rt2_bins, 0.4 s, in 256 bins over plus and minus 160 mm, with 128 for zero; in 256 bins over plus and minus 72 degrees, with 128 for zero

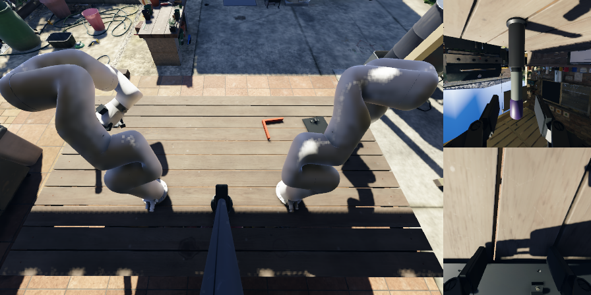R 408 -670 16, 0 -1 -100, -98 -17 0, 88. L 332 618 158, -65 72 -26, -74 -67 0, 56. Camera -97 0 788, 46 0 -89, 0 -100 0

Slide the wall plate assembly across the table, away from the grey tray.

0 122 155 128 128 128 127 1 128 128 128 128 128 128 94
